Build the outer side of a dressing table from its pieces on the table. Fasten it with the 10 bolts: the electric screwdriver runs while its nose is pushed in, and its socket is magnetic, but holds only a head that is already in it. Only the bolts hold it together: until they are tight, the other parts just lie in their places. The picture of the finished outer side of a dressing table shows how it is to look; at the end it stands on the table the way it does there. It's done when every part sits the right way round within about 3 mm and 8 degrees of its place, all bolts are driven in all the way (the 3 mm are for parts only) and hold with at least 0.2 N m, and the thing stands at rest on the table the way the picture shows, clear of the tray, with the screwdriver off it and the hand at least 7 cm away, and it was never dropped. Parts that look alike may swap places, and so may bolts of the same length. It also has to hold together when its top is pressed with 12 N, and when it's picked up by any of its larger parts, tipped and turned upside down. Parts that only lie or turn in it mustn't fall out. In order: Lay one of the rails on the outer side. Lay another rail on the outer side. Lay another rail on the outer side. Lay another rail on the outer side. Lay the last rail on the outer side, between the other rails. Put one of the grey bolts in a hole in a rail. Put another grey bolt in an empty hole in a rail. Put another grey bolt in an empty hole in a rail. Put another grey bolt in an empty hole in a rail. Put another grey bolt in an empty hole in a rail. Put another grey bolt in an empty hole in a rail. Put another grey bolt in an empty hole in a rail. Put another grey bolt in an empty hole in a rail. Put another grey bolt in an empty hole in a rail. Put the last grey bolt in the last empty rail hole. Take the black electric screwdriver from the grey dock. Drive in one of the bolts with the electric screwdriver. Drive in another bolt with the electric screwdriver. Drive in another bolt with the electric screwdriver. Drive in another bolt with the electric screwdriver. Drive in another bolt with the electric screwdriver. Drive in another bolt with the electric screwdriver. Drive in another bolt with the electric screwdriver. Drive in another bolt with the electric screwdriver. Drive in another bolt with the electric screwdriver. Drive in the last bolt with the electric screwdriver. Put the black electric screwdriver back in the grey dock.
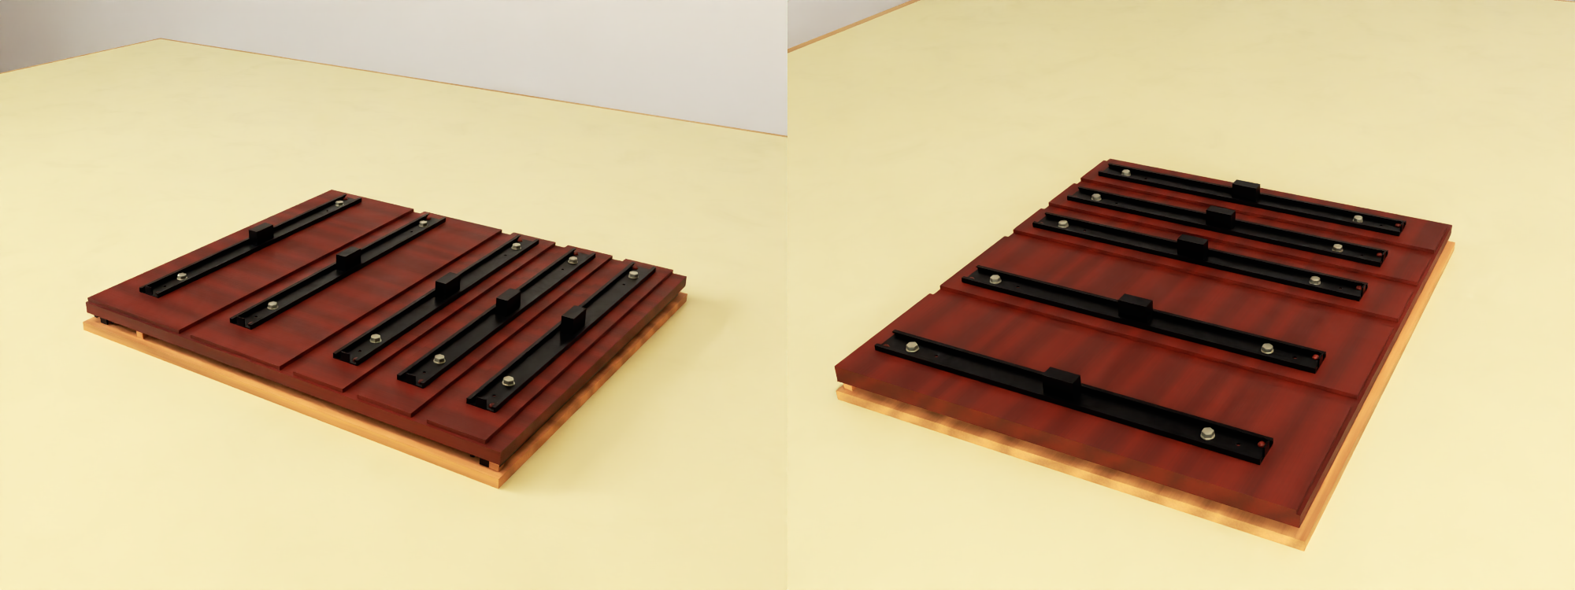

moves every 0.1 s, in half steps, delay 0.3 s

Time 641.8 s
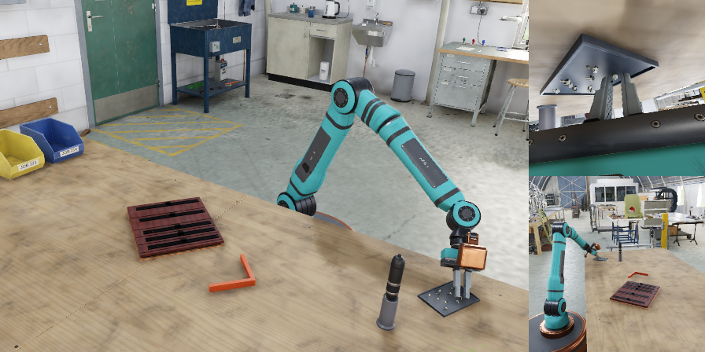C525 R650713514488571430599501483013

hold
R498496502
hold
hold
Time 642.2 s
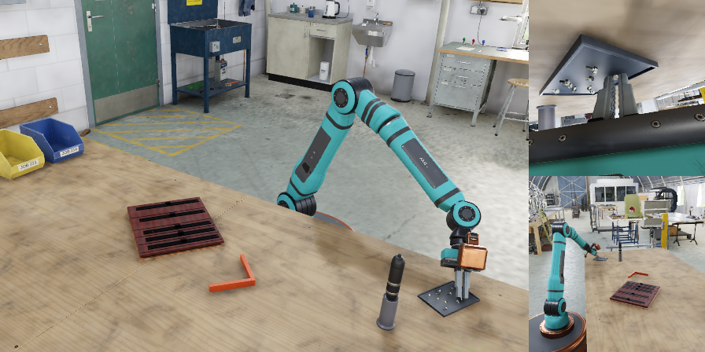C525 R651713514488571430599501483007

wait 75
R500494502500502500500
R501486506504510499500
R502478510510520498500
R505478515519536494500
R509484521529550492500
R511492524534560489500
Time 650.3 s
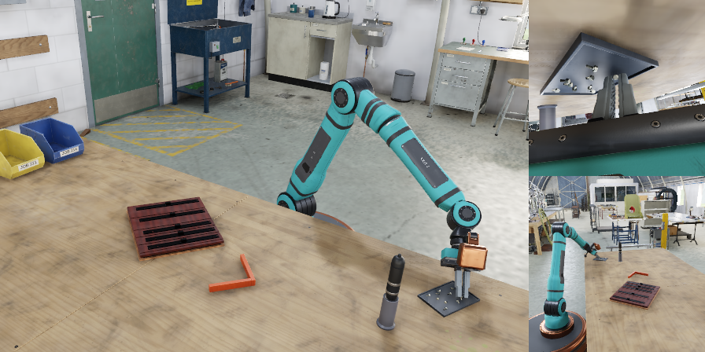C525 R650712514487571431598501482007

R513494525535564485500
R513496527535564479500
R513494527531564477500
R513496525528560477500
